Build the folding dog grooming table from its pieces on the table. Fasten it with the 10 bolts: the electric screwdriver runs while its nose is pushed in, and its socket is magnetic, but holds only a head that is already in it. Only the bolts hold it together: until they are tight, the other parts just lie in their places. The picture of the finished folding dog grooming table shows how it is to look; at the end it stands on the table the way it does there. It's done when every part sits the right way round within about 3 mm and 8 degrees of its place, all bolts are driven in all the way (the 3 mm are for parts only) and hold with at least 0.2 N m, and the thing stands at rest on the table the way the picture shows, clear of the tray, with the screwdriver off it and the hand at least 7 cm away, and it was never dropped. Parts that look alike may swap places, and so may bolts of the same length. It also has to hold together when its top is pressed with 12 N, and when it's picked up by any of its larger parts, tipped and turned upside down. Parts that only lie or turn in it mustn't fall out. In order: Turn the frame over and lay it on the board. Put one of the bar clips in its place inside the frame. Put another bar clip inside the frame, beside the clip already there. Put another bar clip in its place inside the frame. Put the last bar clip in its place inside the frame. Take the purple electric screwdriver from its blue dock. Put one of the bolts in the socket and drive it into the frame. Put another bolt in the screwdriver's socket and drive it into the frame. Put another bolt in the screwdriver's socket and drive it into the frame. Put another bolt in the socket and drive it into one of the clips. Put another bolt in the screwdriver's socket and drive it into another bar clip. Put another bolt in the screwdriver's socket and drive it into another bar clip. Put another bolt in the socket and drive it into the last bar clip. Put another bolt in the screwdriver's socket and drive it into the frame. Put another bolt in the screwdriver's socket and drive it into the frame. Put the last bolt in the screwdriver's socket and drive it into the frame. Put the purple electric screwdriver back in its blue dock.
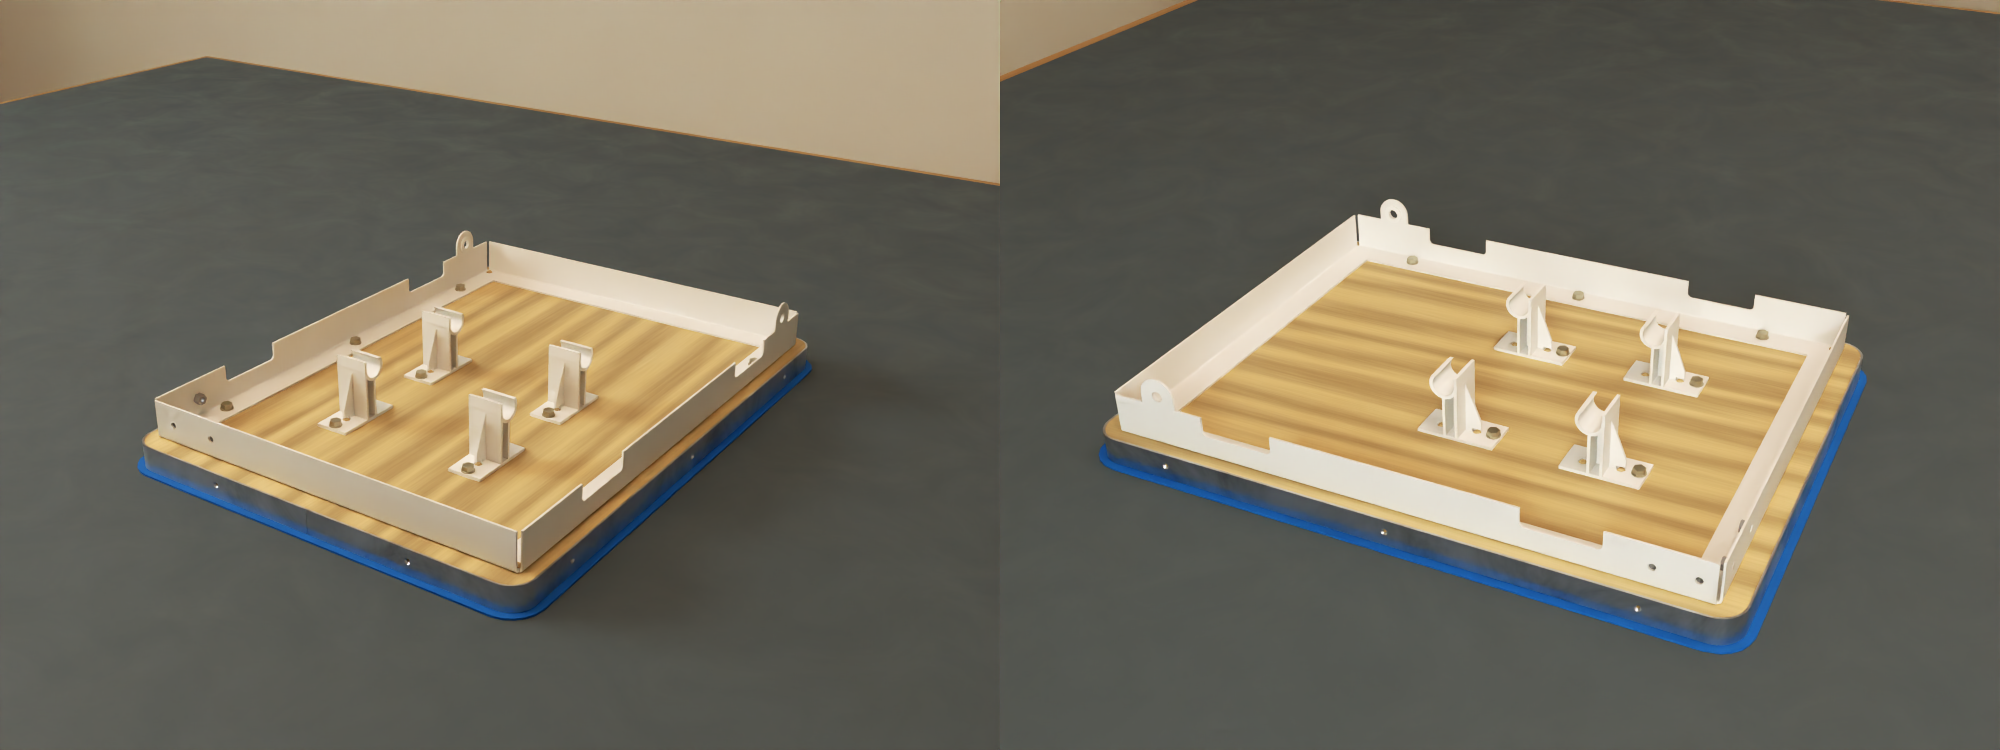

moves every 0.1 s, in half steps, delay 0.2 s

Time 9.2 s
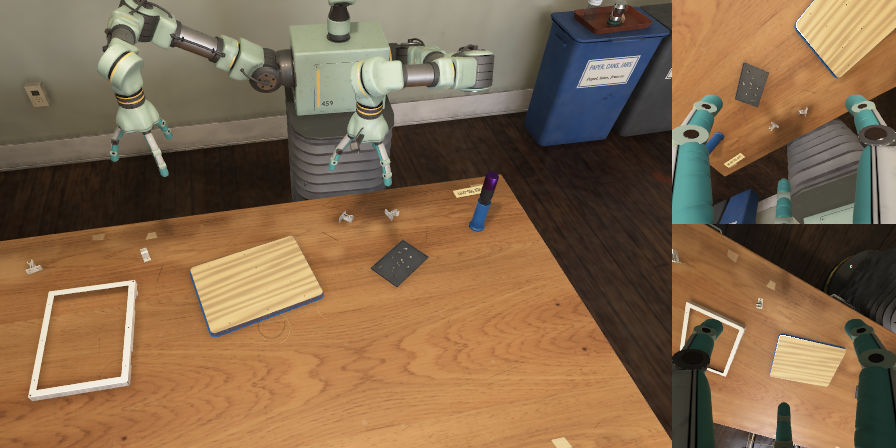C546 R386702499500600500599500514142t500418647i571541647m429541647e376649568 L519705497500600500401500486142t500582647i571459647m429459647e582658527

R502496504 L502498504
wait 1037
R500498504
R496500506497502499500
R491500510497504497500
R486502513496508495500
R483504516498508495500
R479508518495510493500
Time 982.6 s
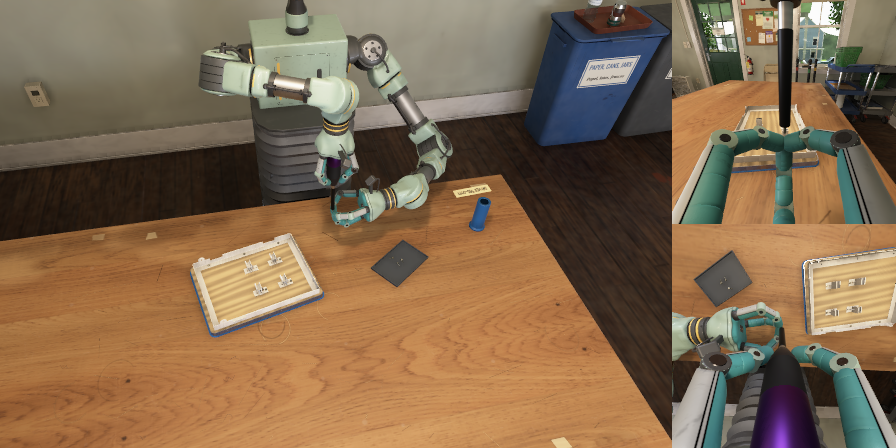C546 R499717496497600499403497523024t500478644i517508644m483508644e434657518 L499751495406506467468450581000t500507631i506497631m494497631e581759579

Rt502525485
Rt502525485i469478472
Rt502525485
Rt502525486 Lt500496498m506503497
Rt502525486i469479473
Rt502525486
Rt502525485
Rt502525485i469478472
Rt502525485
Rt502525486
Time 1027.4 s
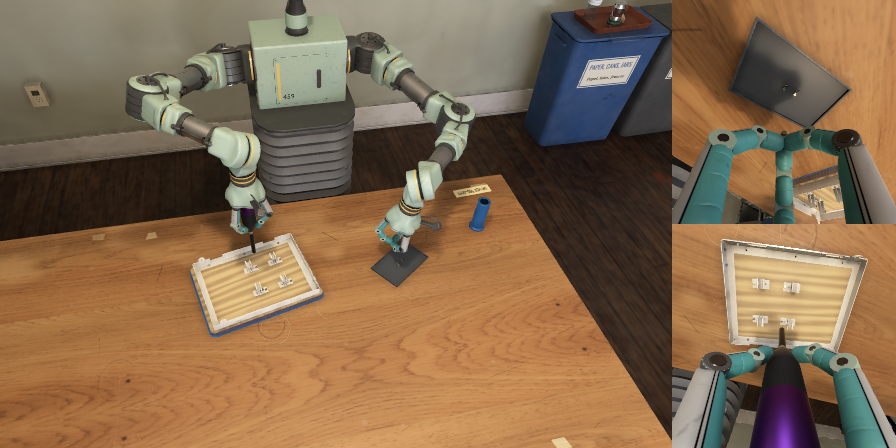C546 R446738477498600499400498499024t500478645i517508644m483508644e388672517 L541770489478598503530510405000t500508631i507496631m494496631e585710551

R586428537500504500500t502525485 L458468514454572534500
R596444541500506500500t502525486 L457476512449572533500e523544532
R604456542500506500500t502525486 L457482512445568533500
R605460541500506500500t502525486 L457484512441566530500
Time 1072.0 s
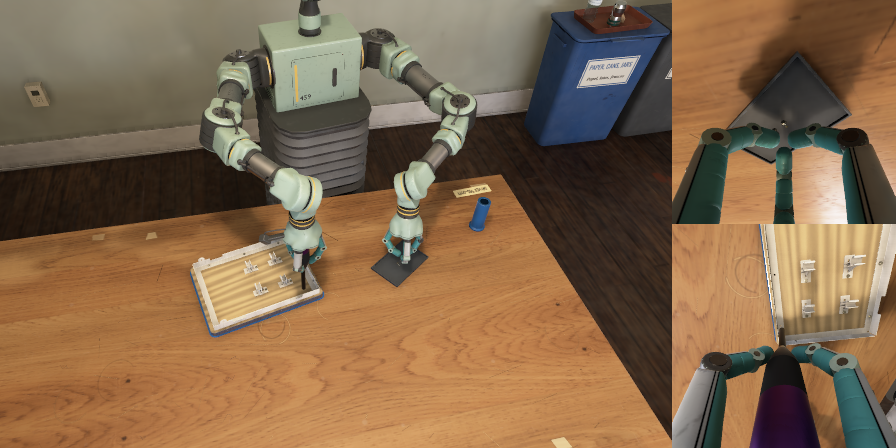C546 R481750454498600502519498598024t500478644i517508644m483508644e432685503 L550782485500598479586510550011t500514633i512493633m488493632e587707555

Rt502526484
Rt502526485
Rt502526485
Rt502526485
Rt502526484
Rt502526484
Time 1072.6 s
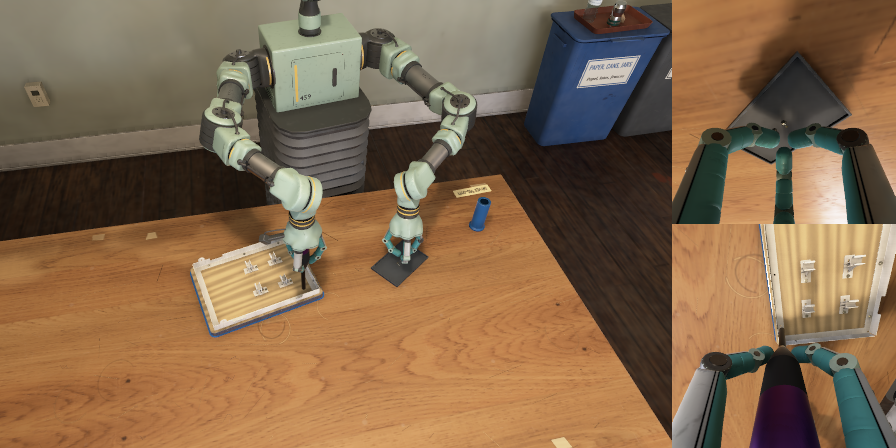C546 R481750454498600502519498598024t500478644i517508644m483508644e432685503 L550782485500598479586510550011t500514633i512493633m488493632e587707555

Rt502526485
Rt502526485
Rt502526485
Rt502526484
Rt502526484
Rt502526485
R500496504t502526485
R499498503t502526485
R499502503t502526484
R501506502t502526484
R502508504t502526485
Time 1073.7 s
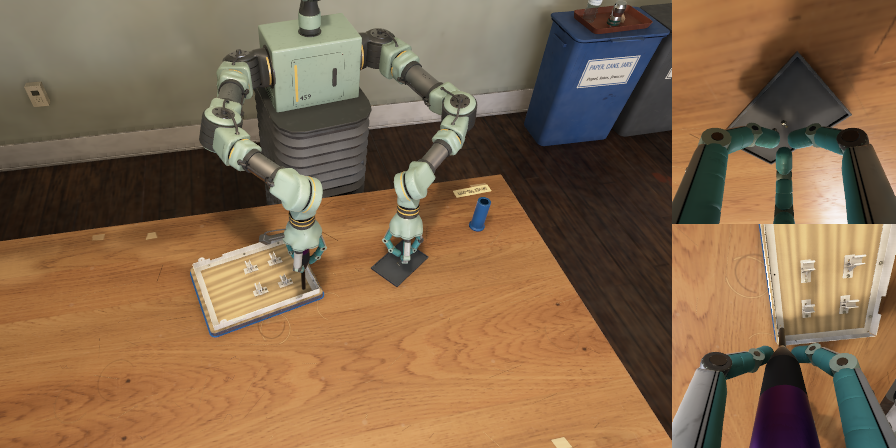C546 R481750454498600502520498598024t500478644i517508644m483508644e432685503 L550782485500598479586510550011t500514633i512493633m488493632e587707555

R501512502t502526485
R501514502t502526485
R501518502t502526485
R501516502t502526485
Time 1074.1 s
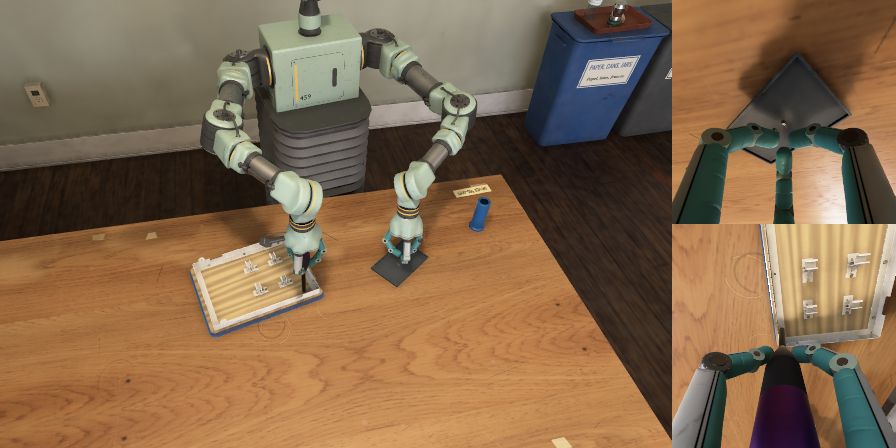C546 R481752454498600502520498598024t500478644i517508644m483508644e432686503 L550782485500598479586510550011t500514633i512493633m488493632e587707555

R501510502t502526485
Rt502526485
Rt502526485
Rt502526484
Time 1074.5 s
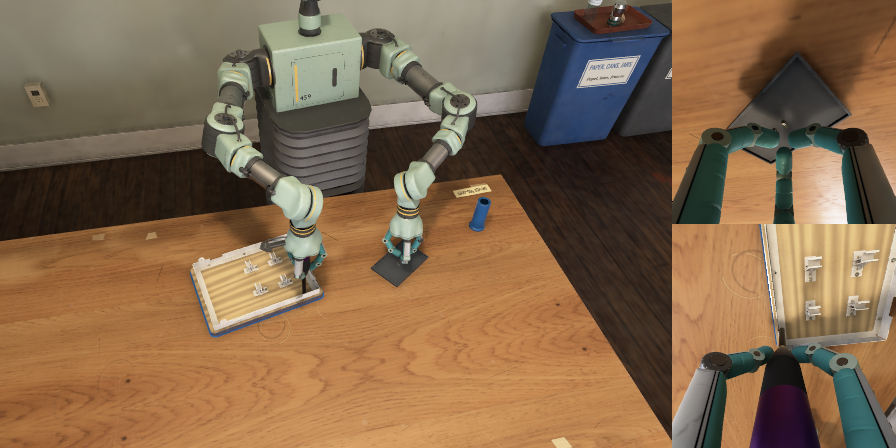C546 R481756453498600502519498598024t500478644i517508644m483508644e433688503 L550782485500598479586510550011t500514633i512493633m488493632e587707555

Rt502526484
Rt502526485
Rt502526485
Rt502526485
Rt502526485
Rt502526485
Rt502526485
Rt502526485
Rt502526485
Rt502526485
Rt502526485
R500500504t502526485
R500504504t502526485
R500508504t502526485
R500508504t502526485
R498510505t502525485
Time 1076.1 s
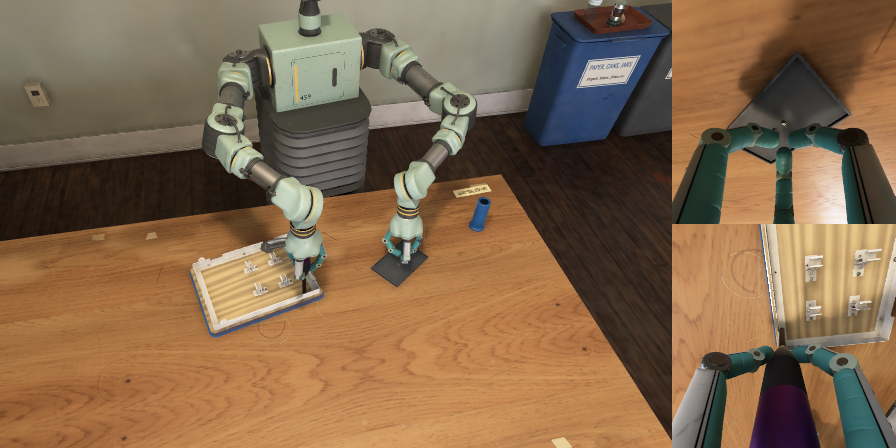C546 R481756453498600502519498598023t500478644i517508644m483508644e433689503 L550782485500598479586510550011t500514633i512493633m488493632e587707555

Rt502525485
Rt502526485
R499506503t502526485
Rt502526485
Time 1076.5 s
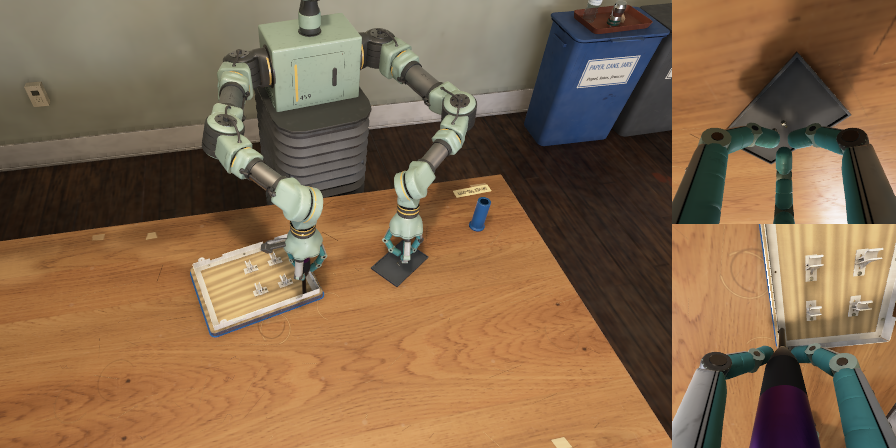C546 R481757453498600502519499598023t500478644i517508644m483508644e433689503 L550782485500598479586510550011t500514633i512493633m488493632e587707555

Rt502525485
R500508504t502525485
Rt502525485
Rt502525485
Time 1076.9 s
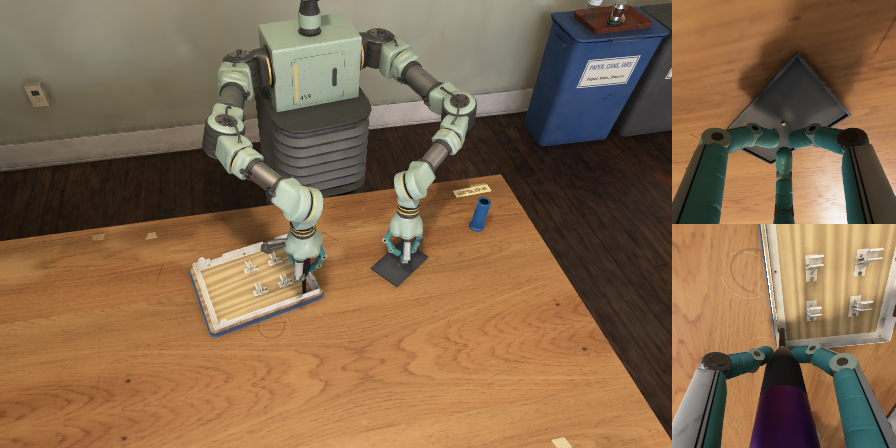C546 R481757453498600502520499598023t500478644i517508644m483508644e433690503 L550782485500598479586510550011t500514633i512493633m488493632e587707555

Rt502525485
Rt502525485
Rt502525485
R497506503t502525485
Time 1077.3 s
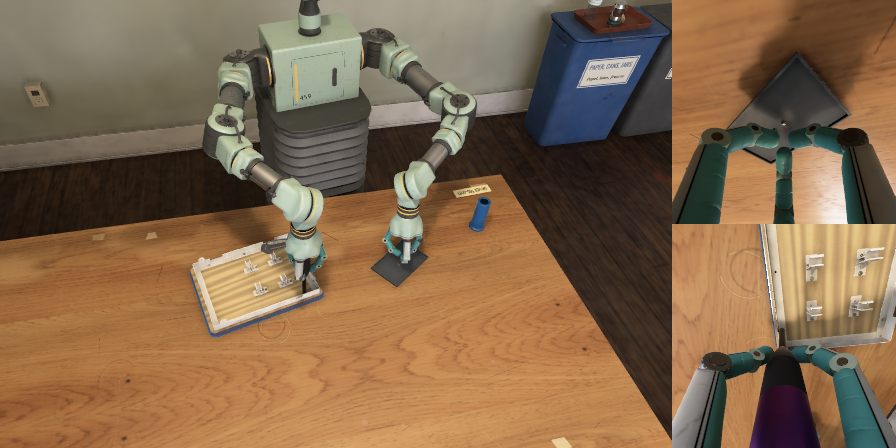C546 R481757453498600502520499598023t500478644i517508644m483508644e433690503 L550782485500598479586510550011t500514633i512493633m488493632e587707555

R497508503t502525485
Rt502525485
Rt502525485
Rt502525485
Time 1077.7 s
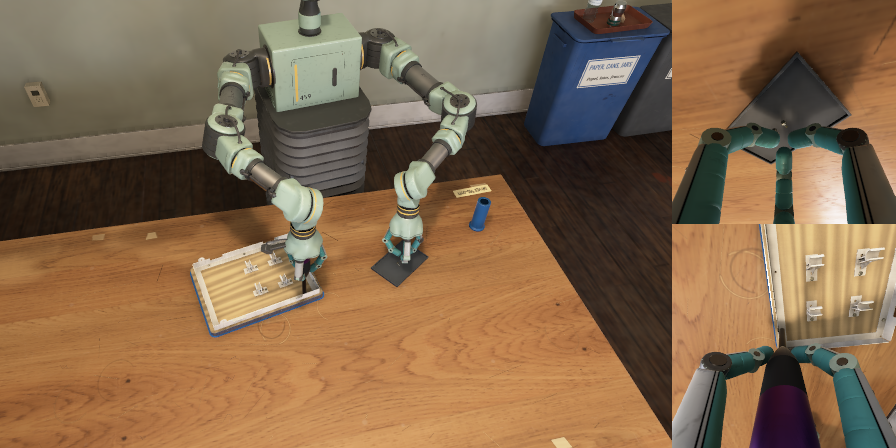C546 R481758453498600502519499598023t500478644i517508644m483508644e433690503 L550782485500598479586510550011t500514633i512493633m488493632e587707555

Rt502525485
Rt502525485
R500508504t502525485
Rt502525485
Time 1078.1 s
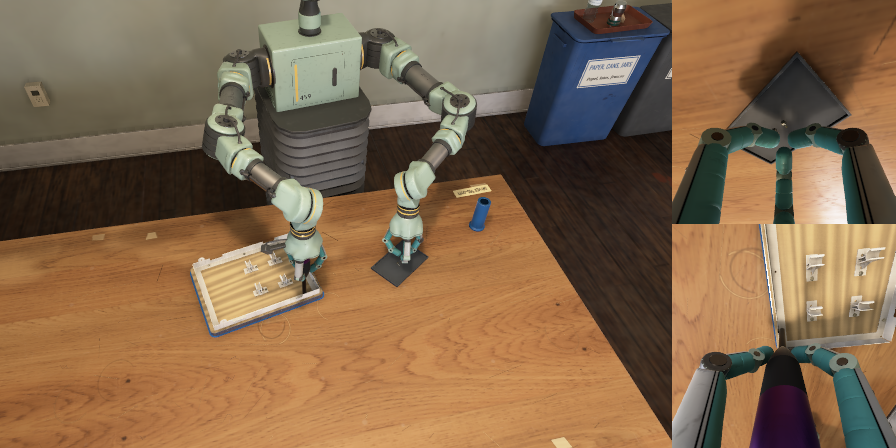C546 R481758453498600502519499598023t500478644i517508644m483508644e433690503 L550782485500598479586510550011t500514633i512493633m488493632e587707555

Rt502525485
Rt502525485
Rt502525485
Rt502525485
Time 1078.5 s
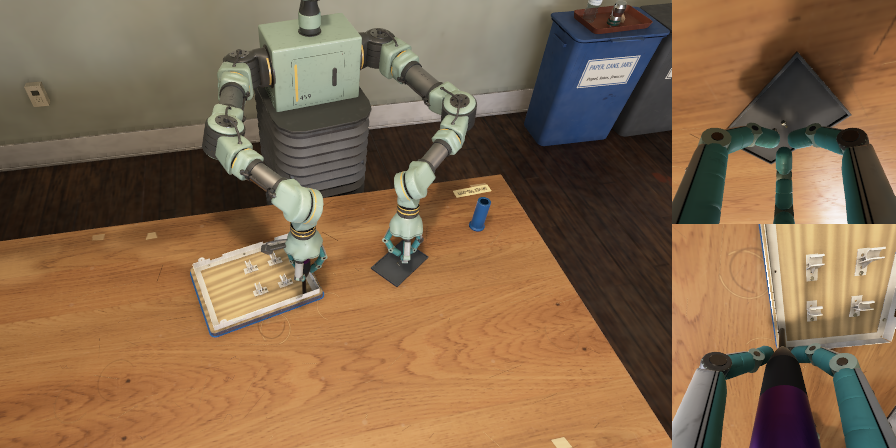C546 R481758453498600502520499598023t500478644i517508644m483508644e433690502 L550782485500598479586510550011t500514633i512493633m488493632e587707555

R497508503t502525485
Rt502525485i469479472
Rt502525485
Rt502525485i469480473
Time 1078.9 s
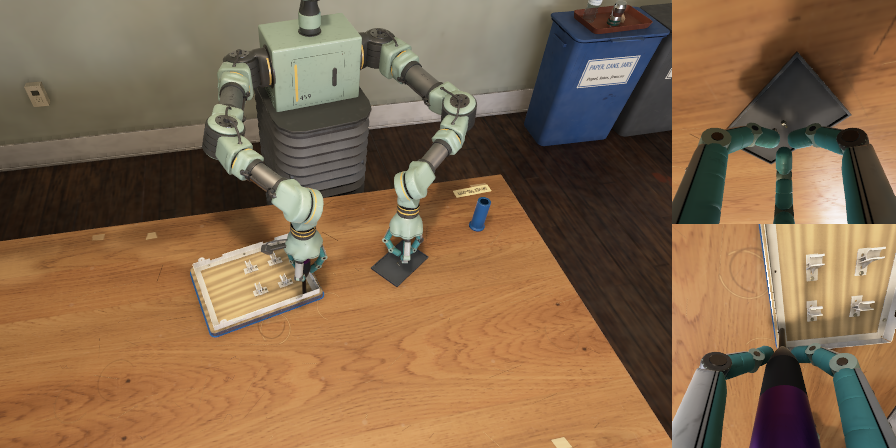C546 R481758453498600502519499598023t500478644i517508644m483509644e433690503 L550782485500598479586510550011t500514633i512493633m488493632e587707555

Rt502525485i469479473
R500508504t502525485i469479472
Rt502525485
Rt502525485
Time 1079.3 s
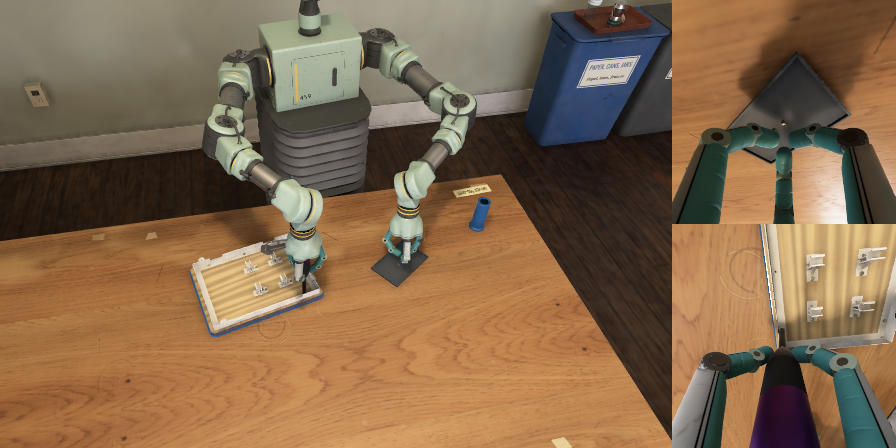C546 R481758453498600502519499598023t500478644i517508644m483509644e433690502 L550782485500598479586510550011t500514633i512493633m488493632e587707555

Rt502525485
Rt502525485
Rt502525485
Rt502525485
Rt502525485
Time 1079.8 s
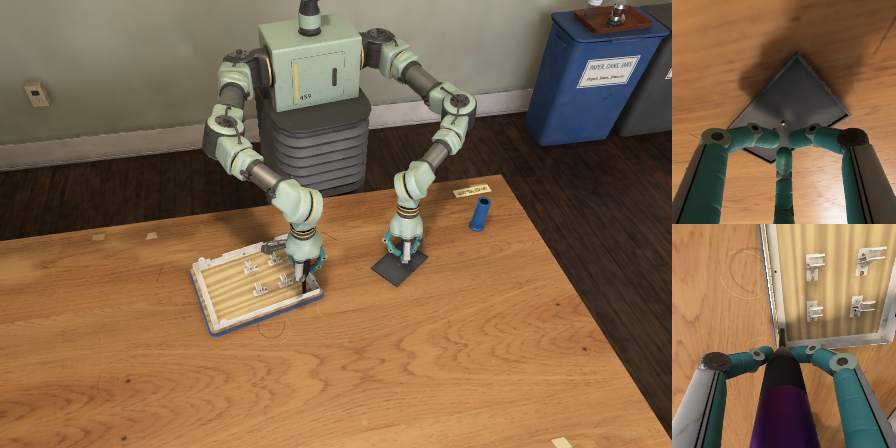C546 R481758453498600502519499598023t500478644i517508644m483509644e433690502 L550782485500598479586510550011t500514633i512493633m488493632e587707555

Rt502525485
Rt502525485
Rt502525485
Rt502525485
Rt502525485
Rt502525485
Rt502525485
Rt502525485
Rt502525485
Rt502525485
Rt502525485
Rt502525485
Rt502525485
Rt502525485
Rt502525485
Rt502525485
Rt502525485
Rt502525485
Rt502525485
Rt502525485
Rt502525485
Rt502525485
Rt502525485
Rt502525485
Rt502525485
Rt502525485
Rt502525485
Rt502525485
Rt502525485
Rt502525485
Rt502525485
Rt502525485
Rt502525485
Rt502525485
Rt502525485
Rt502525485
Rt502525485
Rt502525485
Rt502525485
Rt502525485
Rt502525485
Rt502525485m522486485
Rt502525485
Rt502525485
Rt502525485
R499504503t502525485
R499500503t502525485i468479472
R500490504t502525485 L500500500
R500478504t502525485i469479472 L500502500
R501464506t502525485 L500504500
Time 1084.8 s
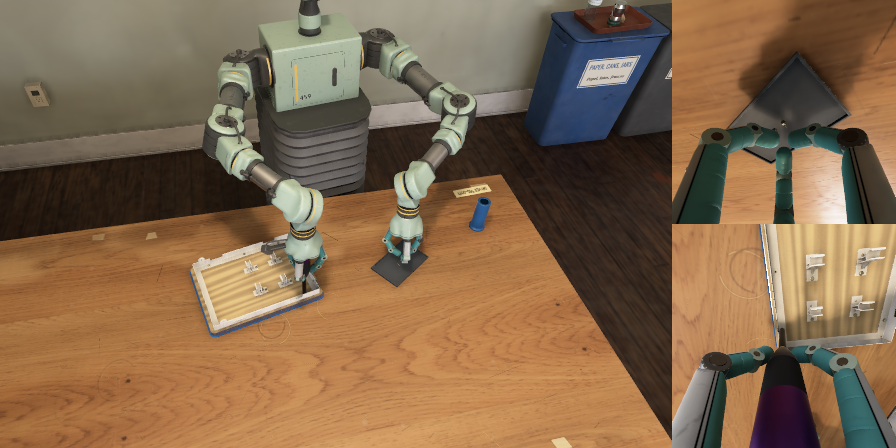C546 R481758453498600502519499598023t500478644i517508644m483508644e433690503 L550782485500598479586510550011t500514633i512493633m488493632e587707555

R499448507t502526485i468479471 L501506502
R498440510t502526485i468479472 L500506504
R496452511t502525485i469479472 L500508504
R497468508t502525485 L501510502
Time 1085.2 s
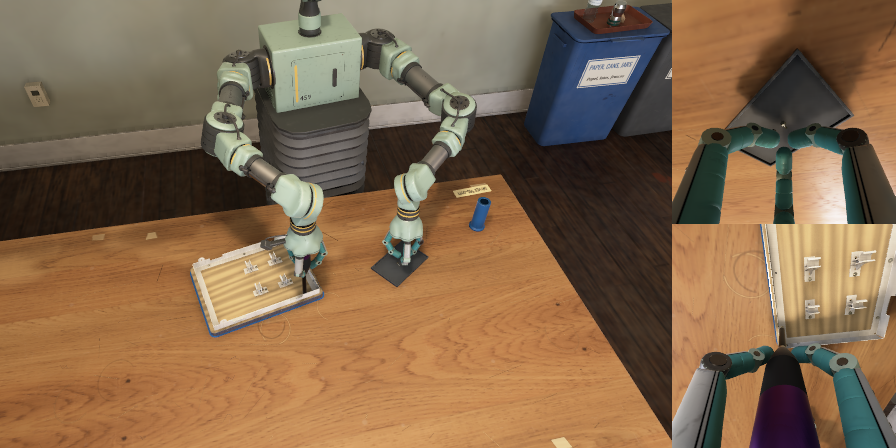C546 R481752453498600502520498598024t500478644i517508644m483508644e432687503 L550784484500598480586510550011t500514633i512493633m488493632e586707555

Rt502525485 L500512500
Rt502525485i468479472 L500512500
Rt502525485 L500512500
Rt502525485 L501512502
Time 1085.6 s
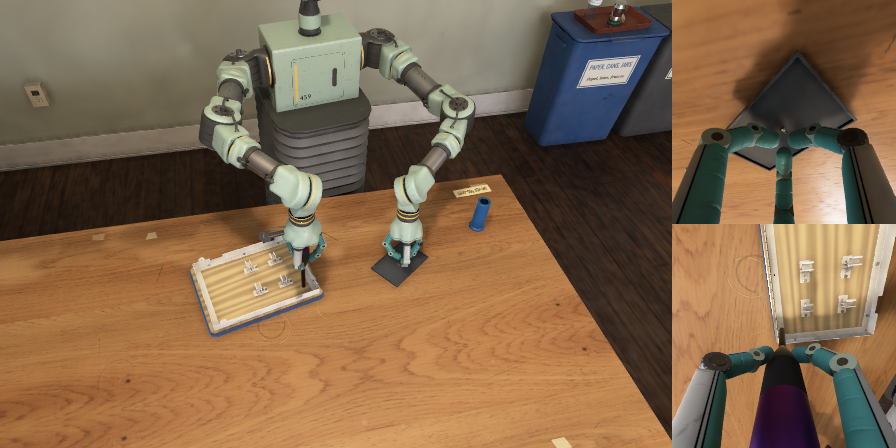C546 R481748454498600502519498598024t500478644i517508644m483508644e432684503 L550786484500598479586510550011t500514633i512493633m488493632e586709555

Rt502525485 L501512502
Rt502525485 L501510502
Rt502525485
Rt502525485
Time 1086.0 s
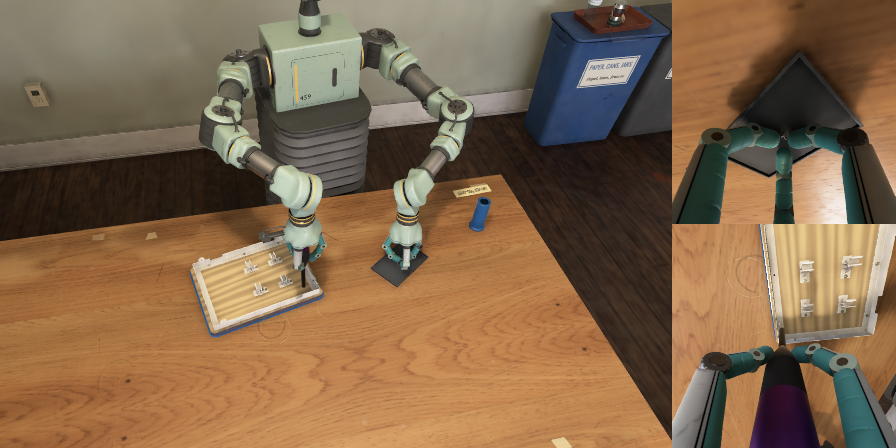C546 R481748454498600502519498598024t500478644i516508644m483508644e432684503 L550788484500598480586510550011t500513633i512493633m488493632e585710555

Rt502525485 Lt500501500
Rt502525485 Lt500497500i497501500m503501500
Rt502525485m522487485 Lt500498500i498501499m503501499
Rt502525485 Lt500496498i496503497m505503496
Rt502525485i469479472 L500502504t500495497i494504496m507504495
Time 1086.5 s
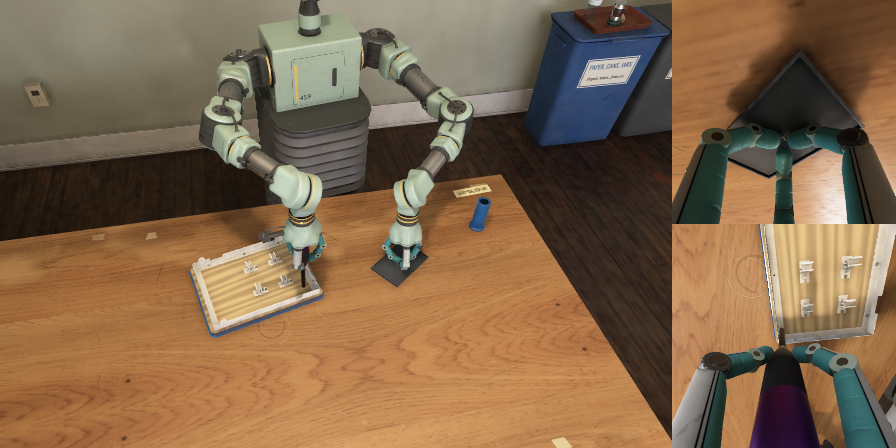C546 R481748454498600502519498598024t500478644i516508644m483508644e432684503 L550789484500598479586510550009t500513632i511494632m489494632e585711555

Rt502525485 Lt500496498
Rt502525485 Lt500498500i497502499m503502499
Rt502525485 Lt500500501i498501500m500500501
Rt502525485 Lm501501500
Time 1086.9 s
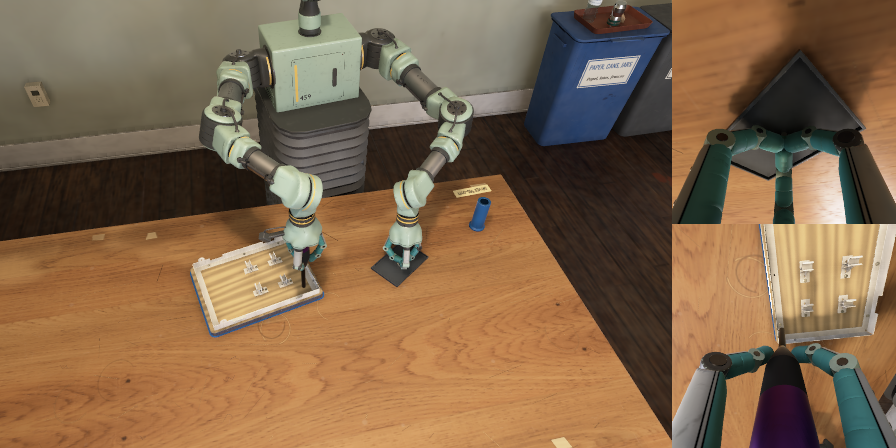C546 R481748454498600502519498598024t500478644i517508644m483508644e432684503 L550789484500598479586510550000t500508630i508496630m494496629e585711555

Rt502525485 Lt500499500
Rt502525485
Rt502525485 Li498501499
Rt502525485 L501496502
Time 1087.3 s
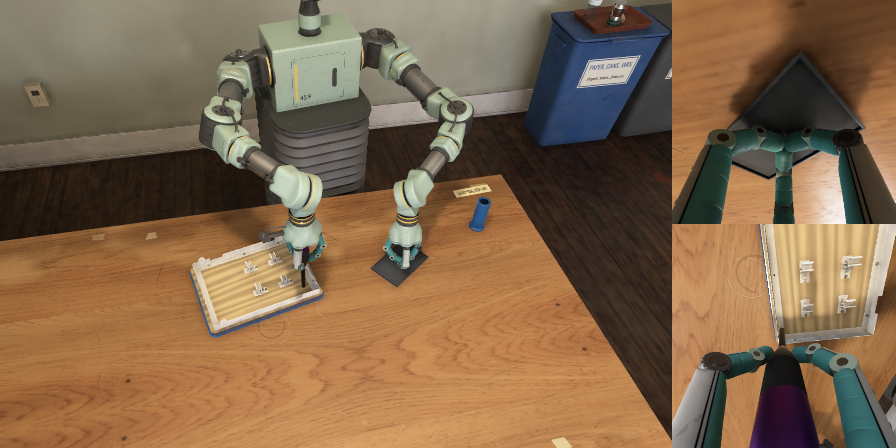C546 R481748454498600502519498598024t500478644i517508644m483508644e432684503 L550789484500598479586510550000t500509631i507496631m494496630e585711555

Rt502525485 L501490502
Rt502525485 L501472502
Rt502525485 L501454502t500498500m502501499
Rt502525485 L499446503
Rt502525485 L499454503i497502498
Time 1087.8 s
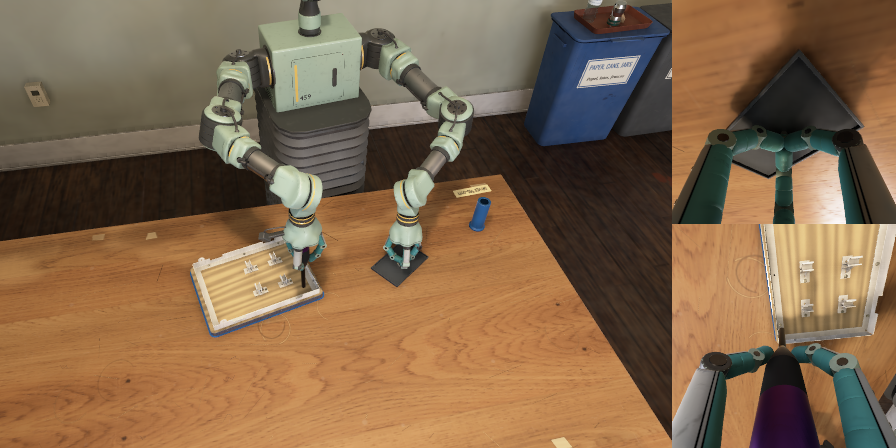C546 R481748454498600502520498598024t500478644i517508644m483508644e432684503 L550788484500598480586510550000t500508631i507496631m493496630e585710555

Rt502525485 L499470503
Rt502525485 L499484503t500498499i497502498
Rt502525485 Lm503502499
Rt502525485
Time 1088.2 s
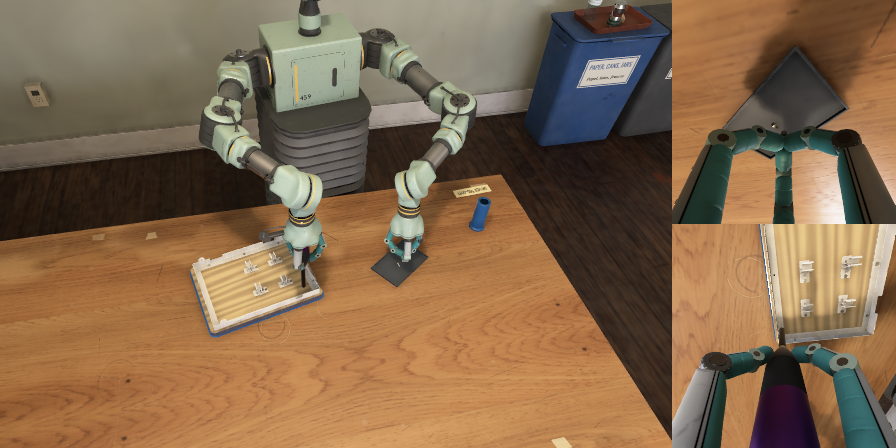C546 R481748454498600502519498598024t500478644i517508644m483508644e432684503 L550780484500598479586510550000t500508631i507496631m494496631e586706555

Rt502525485
Rt502525485 Li496502498
Rt502525485
Rt502525485
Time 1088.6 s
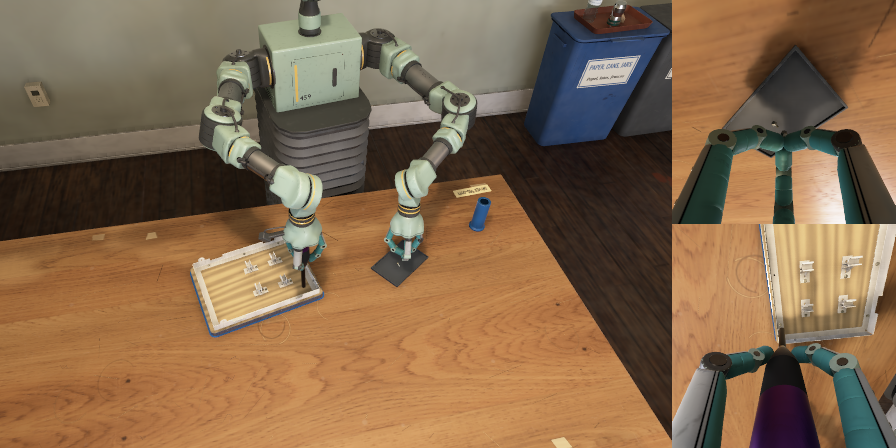C546 R481748454498600502519498598024t500478644i517508644m483508644e432684503 L550780484500598480586510550000t500508631i507496631m494496631e586705555

Rt502525485
Rt502525485
Rt502525485
Rt502525485m523487485
Rt502525485
Rt502525485
Rt502525485
Rt502525485
Rt502525485
Rt502525485
Rt502525485
Rt502525485
Rt502525485
Rt502525485
Rt502525485
Rt502525485
Rt502525485
Rt502525485
Rt502525485
Rt502525485
Rt502525485
Rt502525485
Rt502525485
Rt502525485
Rt502525485
Rt502525485
Rt502525485
R499492503t502525485 L501494502
R499484503t502525485 L501484502
R499472503t502525485 L501468502
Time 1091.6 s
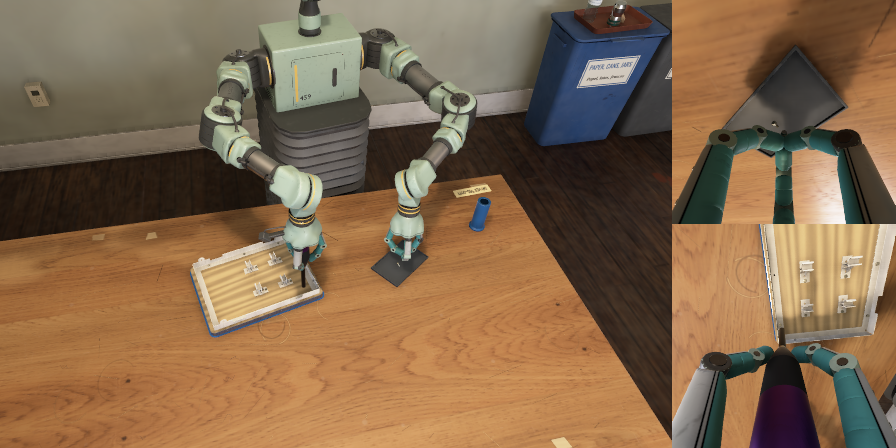C546 R481748454498600502519498598024t500478644i517508644m483509644e432684503 L550780484500598479586510550000t500508632i507496632m494496631e586705555

R502456504t502525485 L499444503500502500500
R502442505t502525485 L496430506498514501500
R506428508500494500500t502525485 L491428510493542505500
R511420515500486500500t502525485 L489438516487570506500
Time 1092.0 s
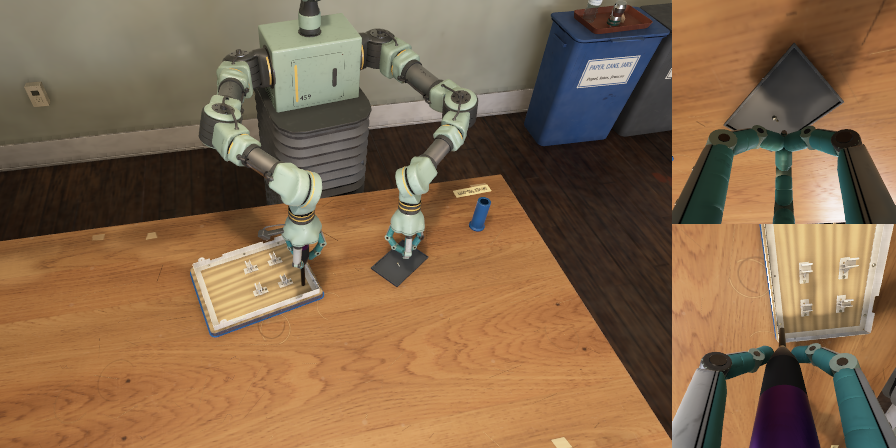C546 R481745454498600502520498598024t500478644i517508644m483509644e432682504 L550776484500598479586510549000t500508632i507496632m494496631e587703555

R520416526500474500500t502525485 L487452519484586507500
R529420537499460498500t502525485 L485464520478592505500
R540432550499444498500t502525485 L484474518474592505500
R546444561499432498500t502525485 L481480517469592503500
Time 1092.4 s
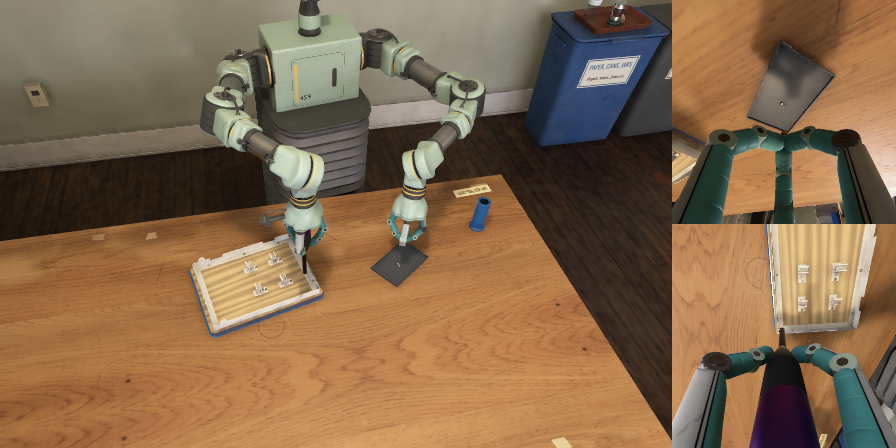C546 R483732456498600502513498599024t500478644i517508644m483509644e434674506 L548765485490596475597515517000t500508632i507496632m494496631e592697559

R553454566500424500500t502525485 L481482517466590502500
R556462567500422500500t502525485 L483484516461590500500
R558470568502422499500t502525485 L483486516458588499500
R557474569501424497500t502525485 L481488517454586499500
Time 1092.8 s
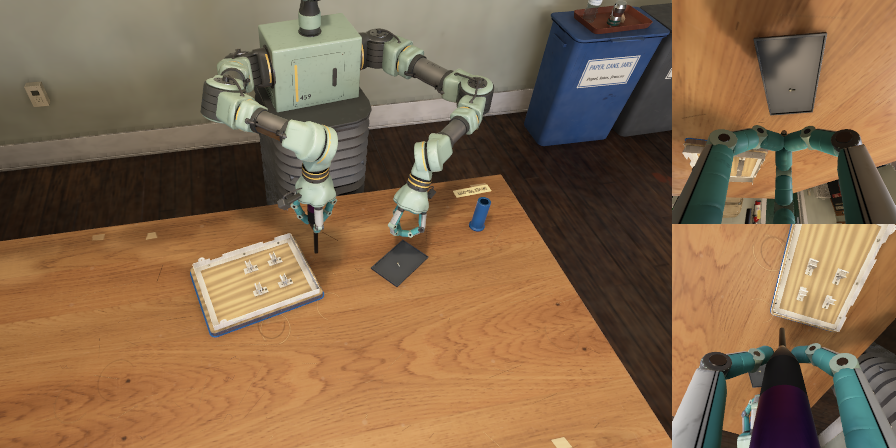C546 R490722465498600501475499597024t500478644i517508644m483509644e435667508 L544761488473591470591514461000t500508632i507496632m494496631e599700565

R557474569499424498500t502525485 L481486517450582496500
R554474568499422498500t502525485 L482486519446580495500
R557470569500422500500t502525485 L479486518441578495500
R557470569500422500500t502525485 L479490518438576494500
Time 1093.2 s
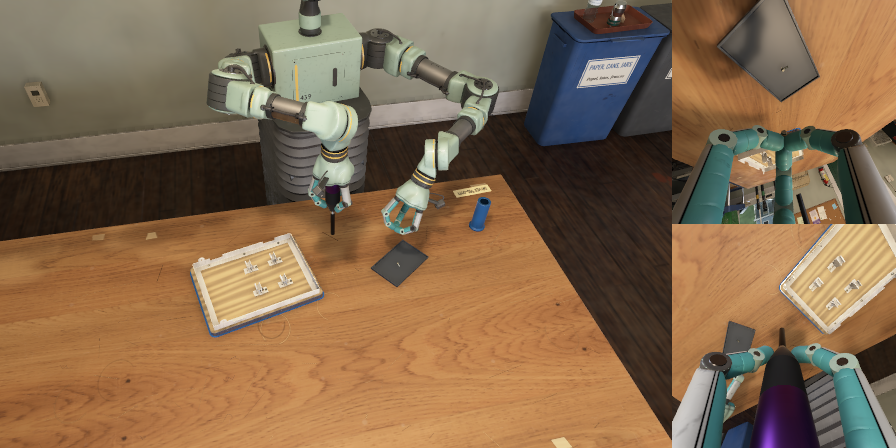C546 R500718476499600500434499575024t500478644i517508644m483509644e439662510 L541759490456583465559497420000t500508632i507496632m494496631e604704571

R556470567500422500500t502525485 L481492517436572493500
R555472565500422500500t502525485 L481492517432570490500
R554472564500424500500t502525485 L481490517428566490500
R554476564500424500500t502525485 L479490518425562489500
